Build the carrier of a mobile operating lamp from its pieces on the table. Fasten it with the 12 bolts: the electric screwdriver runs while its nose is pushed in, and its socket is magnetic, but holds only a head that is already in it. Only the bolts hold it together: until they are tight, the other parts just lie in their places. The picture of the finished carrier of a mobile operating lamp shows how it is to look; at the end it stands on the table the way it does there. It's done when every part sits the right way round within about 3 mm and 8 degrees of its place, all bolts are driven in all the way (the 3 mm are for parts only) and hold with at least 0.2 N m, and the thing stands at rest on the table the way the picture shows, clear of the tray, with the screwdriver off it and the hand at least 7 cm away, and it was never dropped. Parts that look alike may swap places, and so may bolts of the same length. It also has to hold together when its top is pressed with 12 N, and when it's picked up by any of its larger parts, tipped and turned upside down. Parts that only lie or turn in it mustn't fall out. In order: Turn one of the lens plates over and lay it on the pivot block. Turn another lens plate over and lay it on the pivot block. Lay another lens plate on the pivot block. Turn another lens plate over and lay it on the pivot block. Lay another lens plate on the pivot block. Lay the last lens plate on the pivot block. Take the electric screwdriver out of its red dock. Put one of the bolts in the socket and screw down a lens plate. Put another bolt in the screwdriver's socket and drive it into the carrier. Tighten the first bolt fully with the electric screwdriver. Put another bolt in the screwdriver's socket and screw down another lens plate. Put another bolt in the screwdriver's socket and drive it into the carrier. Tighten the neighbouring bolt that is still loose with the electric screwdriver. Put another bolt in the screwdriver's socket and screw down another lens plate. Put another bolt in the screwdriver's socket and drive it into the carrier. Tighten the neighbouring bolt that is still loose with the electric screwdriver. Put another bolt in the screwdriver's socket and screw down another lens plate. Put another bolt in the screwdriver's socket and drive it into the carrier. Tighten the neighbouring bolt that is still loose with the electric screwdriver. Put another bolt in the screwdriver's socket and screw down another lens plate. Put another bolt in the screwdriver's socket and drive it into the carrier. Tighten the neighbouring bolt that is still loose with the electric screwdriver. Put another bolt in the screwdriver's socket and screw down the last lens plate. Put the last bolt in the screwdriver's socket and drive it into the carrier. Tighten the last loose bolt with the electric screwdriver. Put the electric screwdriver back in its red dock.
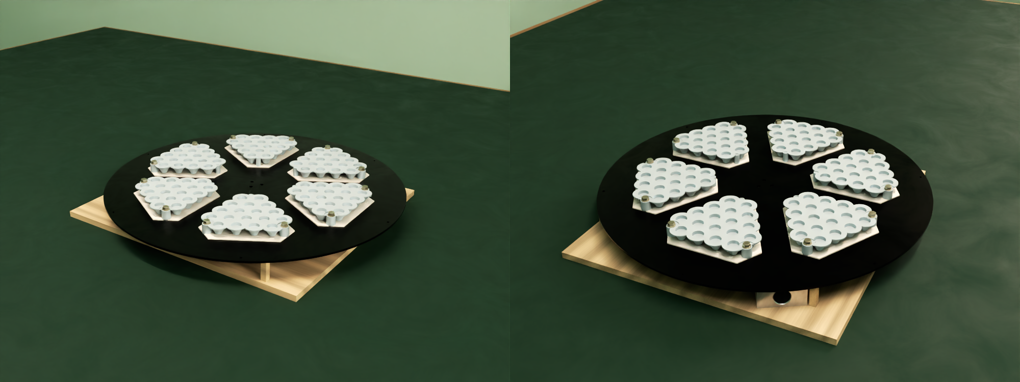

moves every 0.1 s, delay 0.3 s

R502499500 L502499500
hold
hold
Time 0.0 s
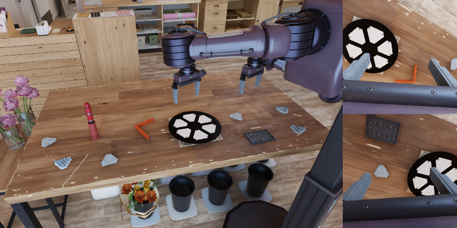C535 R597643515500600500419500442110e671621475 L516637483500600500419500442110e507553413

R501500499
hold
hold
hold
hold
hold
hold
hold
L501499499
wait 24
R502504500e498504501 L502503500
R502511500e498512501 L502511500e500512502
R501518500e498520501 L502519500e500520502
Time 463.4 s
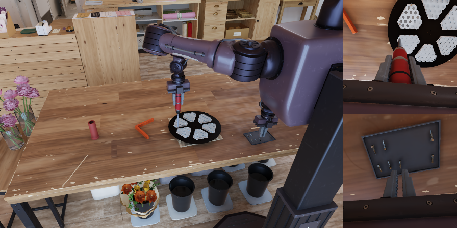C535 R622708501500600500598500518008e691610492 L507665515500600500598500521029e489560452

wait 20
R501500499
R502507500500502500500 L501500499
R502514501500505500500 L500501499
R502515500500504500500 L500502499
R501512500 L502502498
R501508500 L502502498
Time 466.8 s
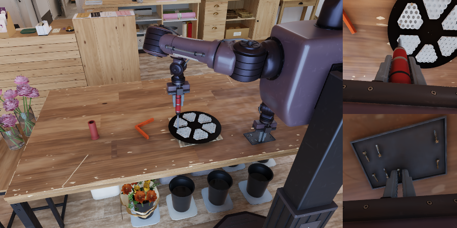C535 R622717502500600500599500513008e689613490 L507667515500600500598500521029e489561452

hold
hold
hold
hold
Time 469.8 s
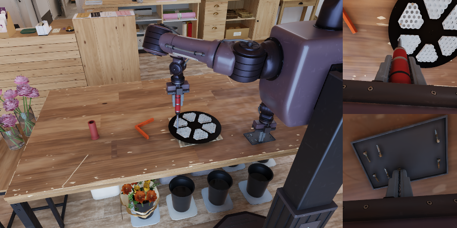C535 R622717502500600500599500512002e689613490 L507666515500600500598500521029e489560452

L501501499
L501501499
hold
hold
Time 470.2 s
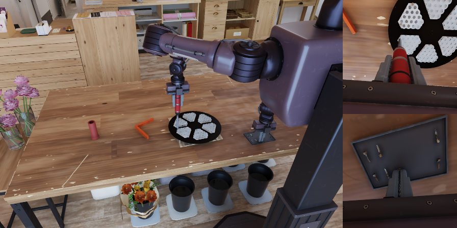C535 R622717502500600500599500512002e689613490 L507667515500600500598500521029e490560452

hold
hold
hold
hold
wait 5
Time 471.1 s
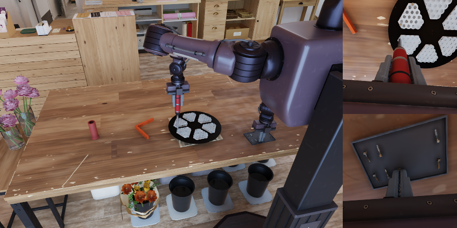C535 R622717502500600500599500512002e689613490 L507667515500600500598500521029e490560453

hold
hold
L501499499
L501497499
L502497499
L502497500
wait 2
L501499499
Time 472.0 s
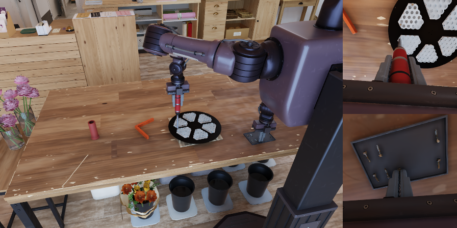C535 R622717502500600500599500512002e689613490 L507667515500600500598500521029e490560452

L501500499
L501501499
hold
hold
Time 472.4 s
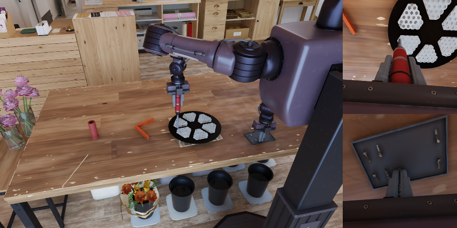C535 R622717502500600500599500512002e689613490 L507667515500600500598500521029e490560452

hold
hold
hold
hold
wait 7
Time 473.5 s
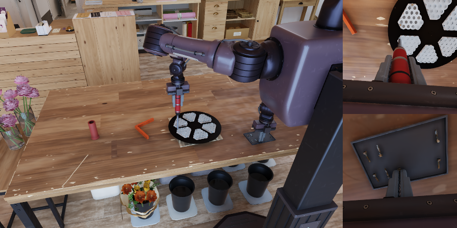C535 R622717502500600500599500512002e689613490 L507667515500600500598500521029e490561453

L501499499
L501500499
L501501498
L501501497
L501501497
L501501498
L501501499
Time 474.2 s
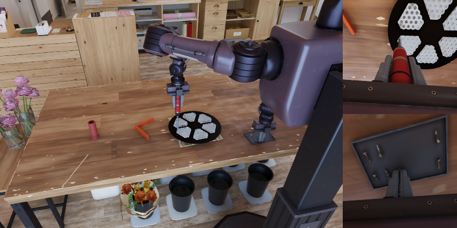C535 R622717502500600500599500512002e689613490 L507668515500600500598500521029e490561453

L501500499
hold
hold
hold
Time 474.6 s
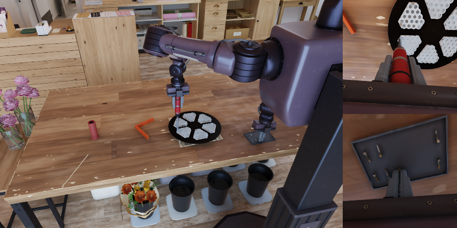C535 R622717502500600500599500512002e689613490 L507669514500600500598500521029e490561453

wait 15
L502500500
L503500500
L503500500
L503500500
L503499500
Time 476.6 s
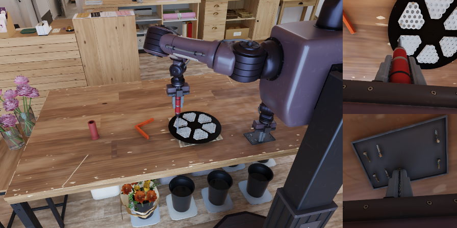C535 R622717502500600500599500512002e689613490 L507669515500600500598500521029e490561453

L503499500
hold
hold
L501499498
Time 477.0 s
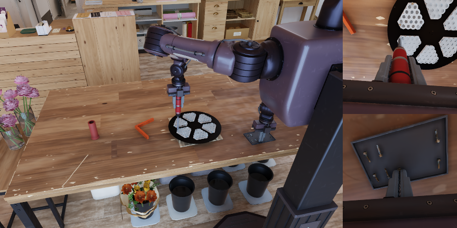C535 R622717502500600500599500512002e689613490 L508669515499600500598501521029e490561453

L500499498
hold
hold
hold
hold
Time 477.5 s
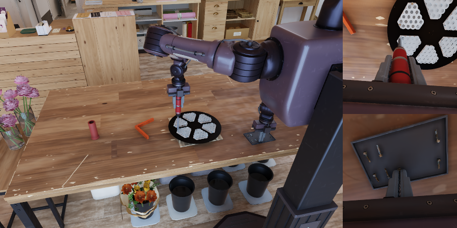C535 R622717502500600500599500512002e689613490 L508669515500600500598500520029e490561453

hold
hold
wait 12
L500499498
hold
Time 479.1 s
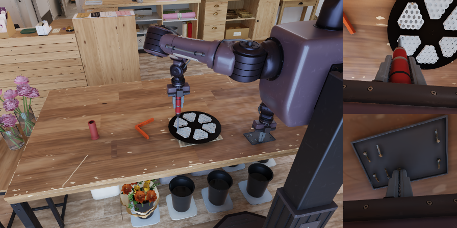C535 R622717502500600500599500512002e689613490 L507669515500600500598500521029e490561453

L500499497
L499499497
L499499497
hold
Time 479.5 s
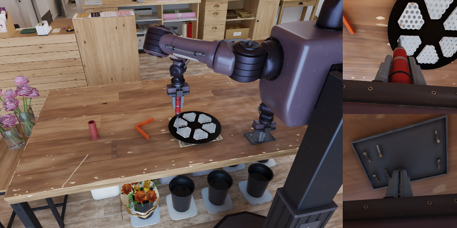C535 R622717502500600500599500512002e689613490 L507669515500600500598500521029e490561452

hold
hold
L501499499
L503500500
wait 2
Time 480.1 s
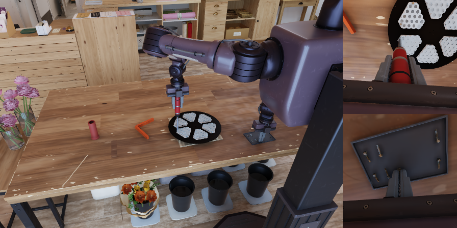C535 R622717502500600500599500512002e689613490 L507669514501600501598499521029e489562451

hold
hold
hold
hold
